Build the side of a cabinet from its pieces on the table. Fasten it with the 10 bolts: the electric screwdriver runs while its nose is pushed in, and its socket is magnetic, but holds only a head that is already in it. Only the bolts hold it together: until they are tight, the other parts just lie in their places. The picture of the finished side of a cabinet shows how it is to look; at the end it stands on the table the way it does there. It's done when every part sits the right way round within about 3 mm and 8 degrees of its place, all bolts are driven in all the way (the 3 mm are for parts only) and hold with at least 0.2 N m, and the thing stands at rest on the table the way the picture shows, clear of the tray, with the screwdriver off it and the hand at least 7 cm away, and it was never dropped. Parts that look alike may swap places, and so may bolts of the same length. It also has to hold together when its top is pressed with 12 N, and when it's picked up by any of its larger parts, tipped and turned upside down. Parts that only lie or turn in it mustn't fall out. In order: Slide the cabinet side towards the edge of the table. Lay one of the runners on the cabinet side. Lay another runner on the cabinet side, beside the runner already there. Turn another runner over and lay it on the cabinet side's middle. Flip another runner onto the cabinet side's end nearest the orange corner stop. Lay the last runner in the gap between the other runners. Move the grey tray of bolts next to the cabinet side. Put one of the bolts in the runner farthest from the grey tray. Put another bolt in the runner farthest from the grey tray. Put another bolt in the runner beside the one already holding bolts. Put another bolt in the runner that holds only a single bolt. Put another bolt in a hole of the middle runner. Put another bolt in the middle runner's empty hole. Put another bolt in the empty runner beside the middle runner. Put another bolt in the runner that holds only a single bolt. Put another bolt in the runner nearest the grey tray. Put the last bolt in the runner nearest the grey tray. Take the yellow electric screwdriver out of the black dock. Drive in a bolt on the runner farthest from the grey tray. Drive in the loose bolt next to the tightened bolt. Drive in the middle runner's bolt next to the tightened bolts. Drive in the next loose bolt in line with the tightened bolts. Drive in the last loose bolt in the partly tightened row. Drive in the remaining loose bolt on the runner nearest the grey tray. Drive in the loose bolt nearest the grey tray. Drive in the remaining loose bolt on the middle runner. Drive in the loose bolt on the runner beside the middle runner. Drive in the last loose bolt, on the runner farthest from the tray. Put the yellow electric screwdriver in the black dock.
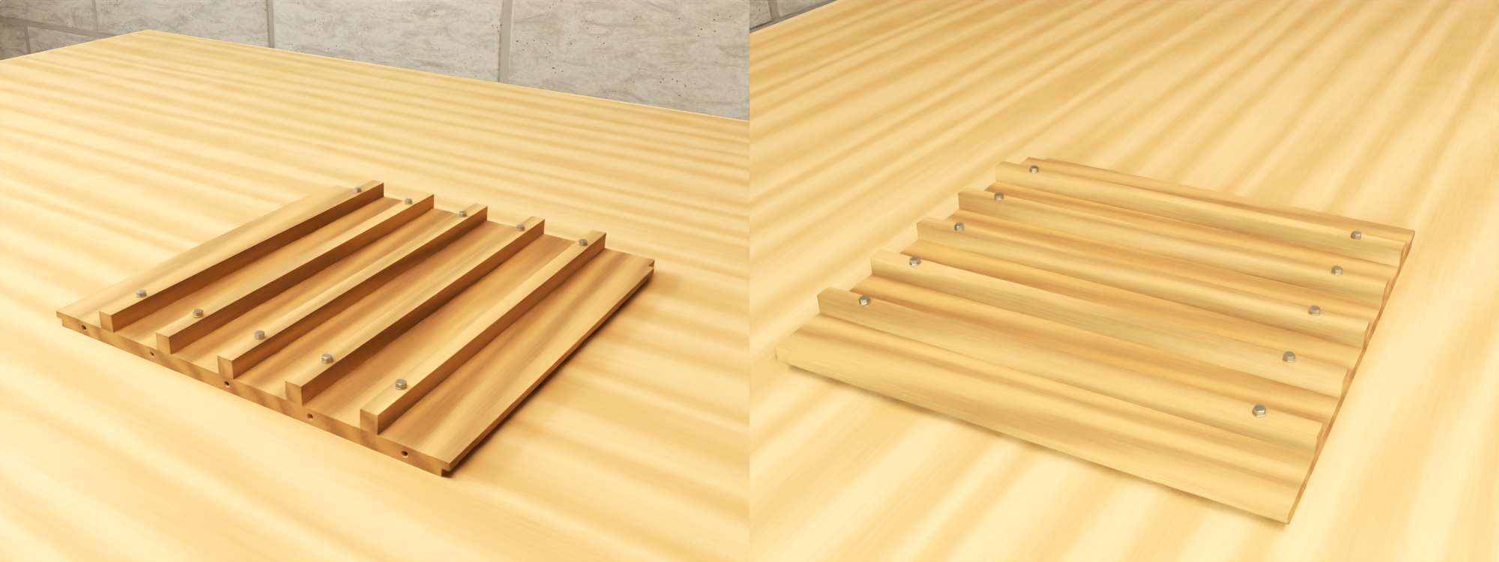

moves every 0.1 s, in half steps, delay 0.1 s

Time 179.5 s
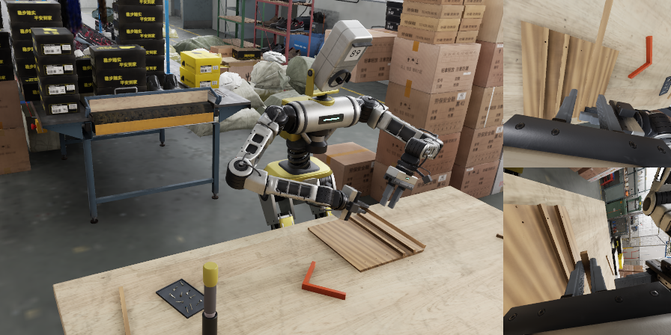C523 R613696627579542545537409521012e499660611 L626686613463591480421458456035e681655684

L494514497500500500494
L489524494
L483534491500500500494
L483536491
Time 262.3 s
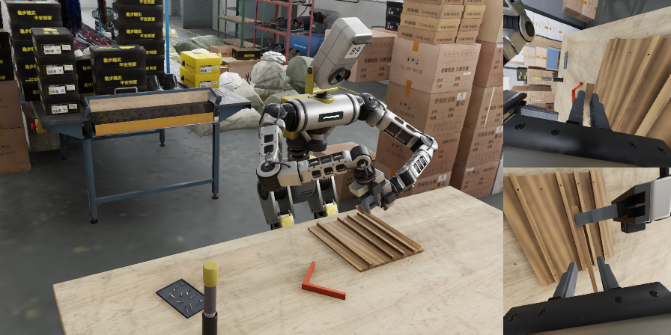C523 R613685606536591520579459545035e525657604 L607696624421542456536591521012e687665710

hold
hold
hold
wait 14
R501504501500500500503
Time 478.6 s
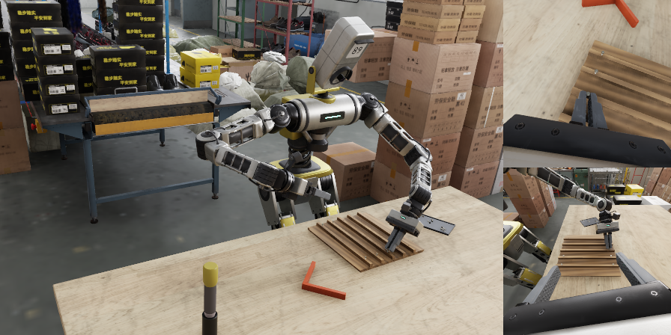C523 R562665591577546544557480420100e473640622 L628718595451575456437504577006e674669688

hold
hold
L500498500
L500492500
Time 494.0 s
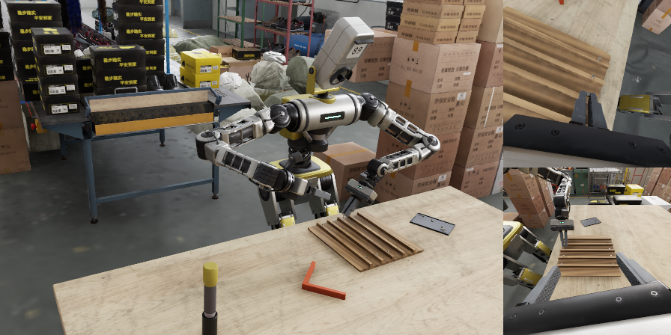C523 R562665591577546544557480420100e473641622 L599713646445574462437493577006e688663707

L501508501
L500508500
L500506500
L500506500
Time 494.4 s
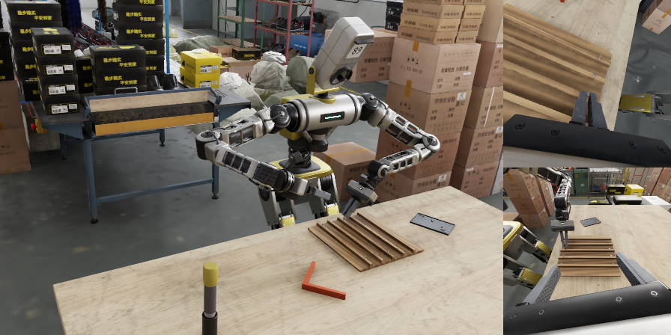C523 R562665591577546544557480420100e473641622 L600715646445574462437493577006e688664708

L500506500
L500504500
hold
hold
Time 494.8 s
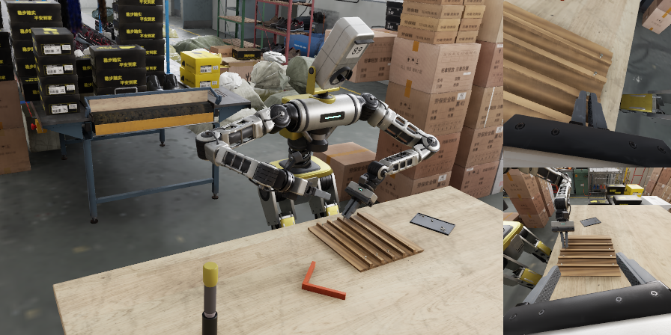C523 R562665591577546544557480420100e473641622 L599716646445574462437493577006e688664708

hold
hold
Le495516513
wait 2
L500500500
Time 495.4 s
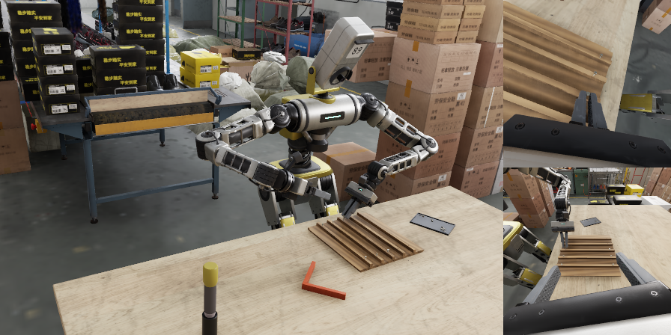C523 R562665591577546544557480420100e473641622 L599716646445574462437493577006e687666710

L500502503
hold
L499502501
L500504500
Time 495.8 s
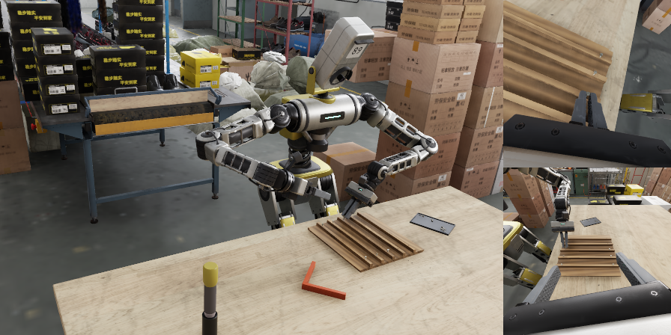C523 R562665591577546544557480420100e473641622 L599716646445574462437493577006e687666710

L500504500
hold
hold
hold
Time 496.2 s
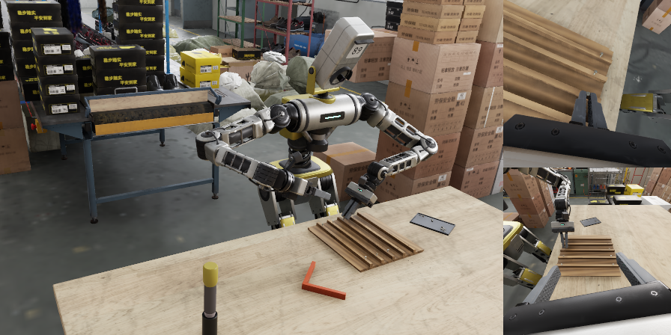C523 R562665591577546544557480420100e473641622 L600717646445574462437493577006e687666710

hold
hold
Le496512510
hold
hold
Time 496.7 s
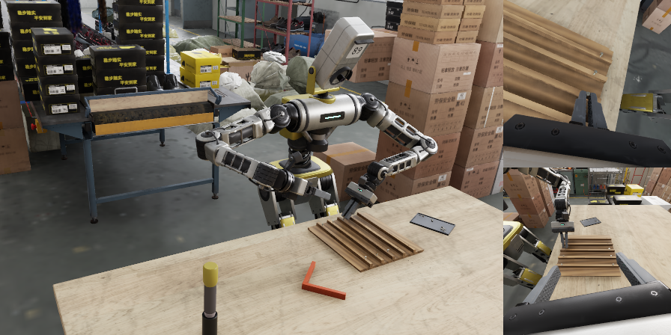C523 R562665591577546544557480420100e473641622 L599717646445574462437493577006e687667711

hold
hold
hold
hold
hold
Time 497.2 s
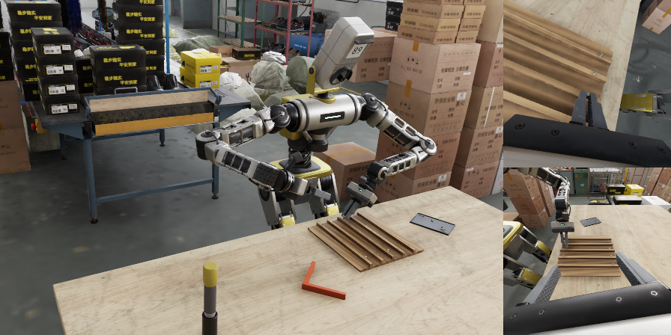C523 R562665591577546544557480420100e473641622 L599717646445574462437493577006e686668711

hold
hold
hold
hold
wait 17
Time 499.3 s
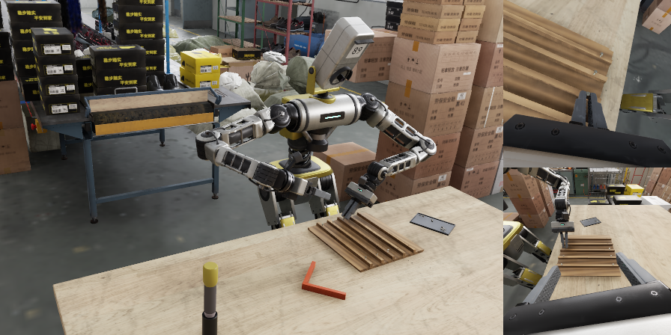C523 R562665591577546544557480420100e473641622 L599717646445574462437493577006e686668711

hold
hold
hold
hold
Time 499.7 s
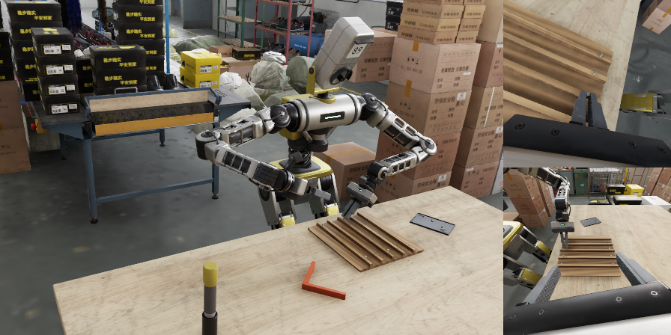C523 R562665591577546544557480420100e473641622 L599717646445574462437493577006e686668711

hold
hold
hold
hold
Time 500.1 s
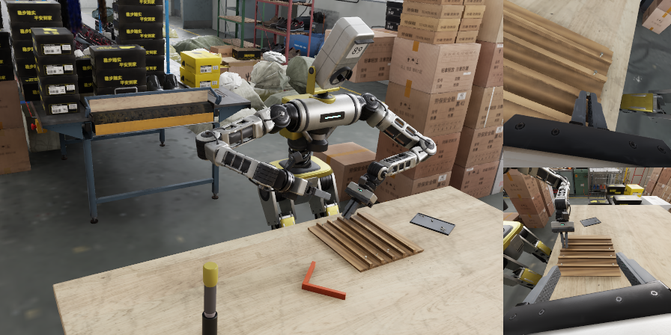C523 R562665591577546544557480420100e473641622 L599717646445574462437493577006e686668711

hold
hold
hold
hold
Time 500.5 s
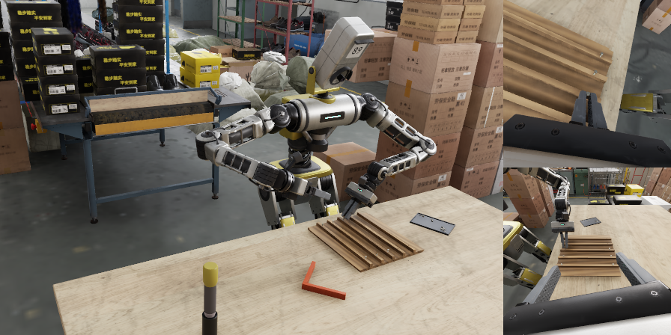C523 R562665591577546544557480420100e473641622 L599717646445574462437493577006e686668711

hold
hold
hold
hold
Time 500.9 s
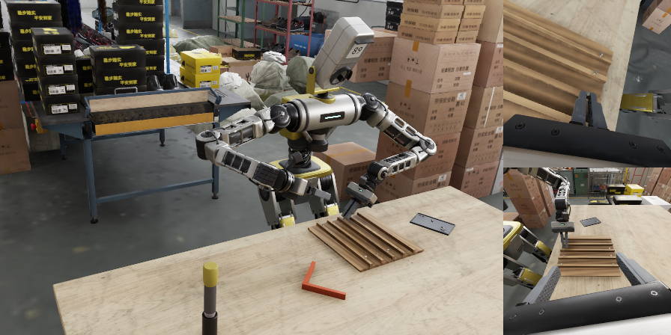C523 R562665591577546544557480420100e473641622 L599717646445574462437493577006e686668711

hold
hold
hold
hold
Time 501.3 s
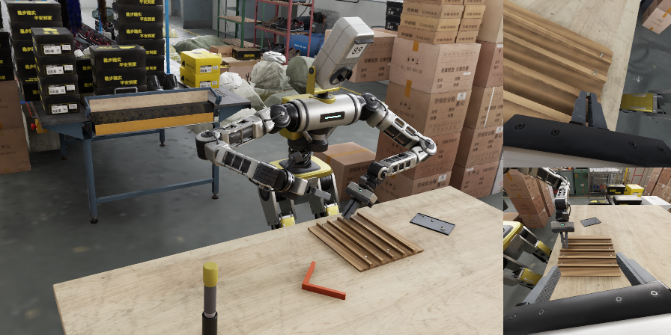C523 R562665591577546544557480420100e473641622 L599717646445574462437493577006e686668711

hold
hold
hold
hold
